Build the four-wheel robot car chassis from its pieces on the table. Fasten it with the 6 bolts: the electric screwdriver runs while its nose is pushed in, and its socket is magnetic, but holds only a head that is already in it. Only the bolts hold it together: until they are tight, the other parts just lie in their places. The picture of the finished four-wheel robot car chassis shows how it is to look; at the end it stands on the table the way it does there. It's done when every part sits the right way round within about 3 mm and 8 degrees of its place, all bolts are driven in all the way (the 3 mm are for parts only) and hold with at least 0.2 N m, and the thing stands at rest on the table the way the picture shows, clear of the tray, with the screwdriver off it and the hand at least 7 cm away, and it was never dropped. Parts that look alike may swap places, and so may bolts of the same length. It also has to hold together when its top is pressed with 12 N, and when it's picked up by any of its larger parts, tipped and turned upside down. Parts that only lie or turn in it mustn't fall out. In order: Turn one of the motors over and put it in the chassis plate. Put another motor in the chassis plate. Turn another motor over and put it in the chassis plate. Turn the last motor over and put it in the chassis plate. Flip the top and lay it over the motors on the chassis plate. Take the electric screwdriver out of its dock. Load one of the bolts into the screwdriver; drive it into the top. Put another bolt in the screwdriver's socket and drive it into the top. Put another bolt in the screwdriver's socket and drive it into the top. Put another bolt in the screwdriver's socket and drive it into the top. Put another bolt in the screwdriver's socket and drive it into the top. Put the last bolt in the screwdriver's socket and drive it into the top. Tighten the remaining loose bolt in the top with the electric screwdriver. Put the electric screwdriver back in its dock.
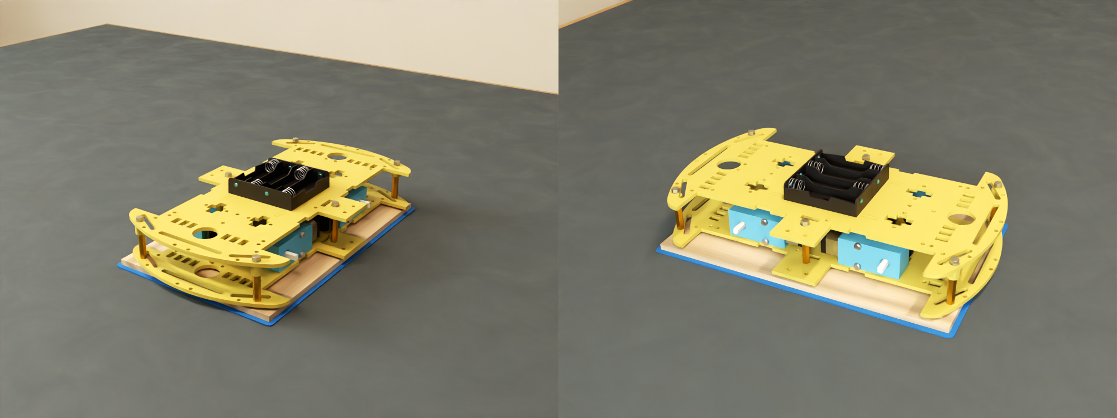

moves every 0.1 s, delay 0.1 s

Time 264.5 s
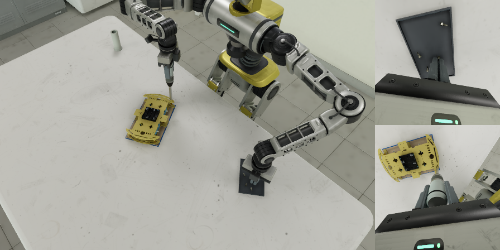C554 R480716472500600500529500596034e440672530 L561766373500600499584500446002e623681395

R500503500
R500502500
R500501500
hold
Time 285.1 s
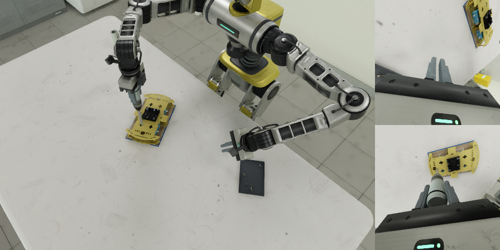C554 R449706430500600500529500596035e454662501 L534751400450581531471451582008e627679397

R470511494 L531505459498469469500
R480512495 L530504461495468471500
R490510497 L528505465494470474500
R497506499 L525509469494474478500
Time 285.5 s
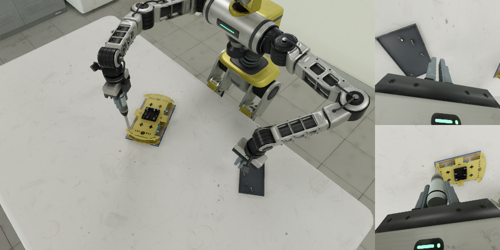C554 R437711428500600500529500596035e457665497 L547753383480598510422478558008e625679396

R500503500 L518512477495480484500e486501492
L512514486497487489500
L506514494498494494500
L502512498499498498500
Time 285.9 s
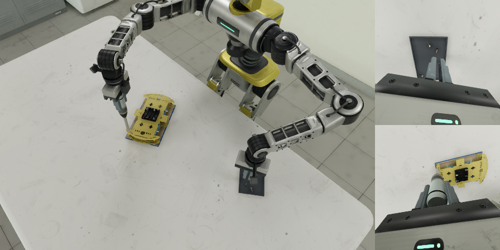C554 R437713428499600500529500596035e456666497 L554759374500600500407500536008e619680392

L500507500
hold
hold
hold
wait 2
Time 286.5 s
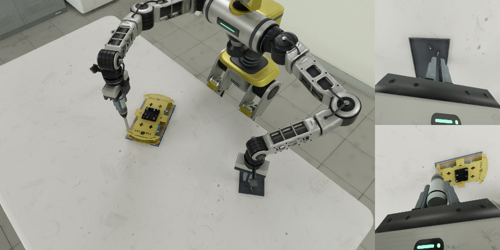C554 R437713428499600500529500596035e456666497 L554760374500600500406500535008e619680392

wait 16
R501500499 L500502499500499500500
R501501498 L499508497500497500500
R501501498 L500512496500497500500
R501500499 L500510497
